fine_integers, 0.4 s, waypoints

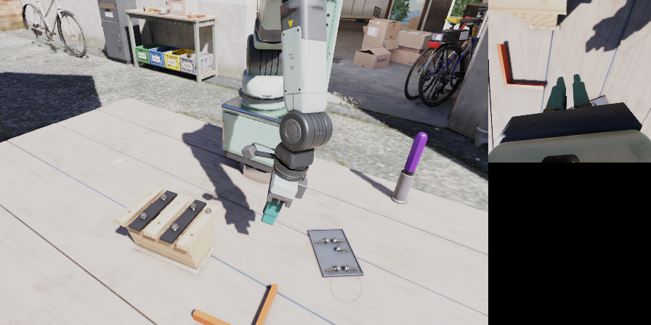R 341 188 131, 8 -22 -97, -92 -39 1, 18. Camera 817 419 596, -71 -45 -53, -55 84 2
34135,18784,13051,24907,-16458,2862,1757

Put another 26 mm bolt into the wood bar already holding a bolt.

26667,26325,8109,23888,-12652,8413,1757
